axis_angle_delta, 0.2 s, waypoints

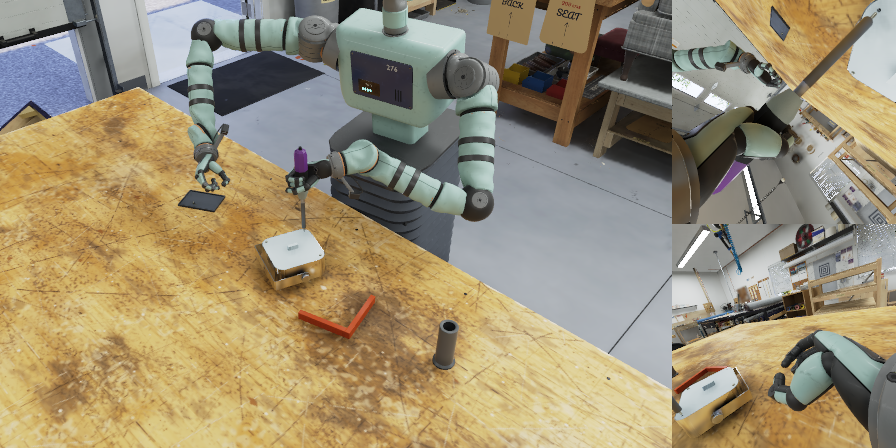R 514 -224 139, 8 89 -45, 99 -1 14, 4, tips 15 27 90, 15 52 92, 6 36 62. L 512 -8 220, 100 -5 -8, 5 100 8, 0, tips 30 -55 85, 17 -30 60, 5 -29 59. Base. Camera 1424 748 1026, -65 -45 -61, -56 83 0

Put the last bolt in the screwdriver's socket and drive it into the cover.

right position: 0.0 0.0 0.0; gripper: 0.4; index: 0.0 0.0 0.0; middle: 0.0 0.0 0.0
left position: 0.0 0.0 -0.1; rotation: -0.14 0.99 -0.10 0.3; thumb: -0.1 -0.7 -0.5; index: 0.2 -0.9 -1.7; middle: 0.0 -0.9 -1.1
base: 0.0 0.0 0.0
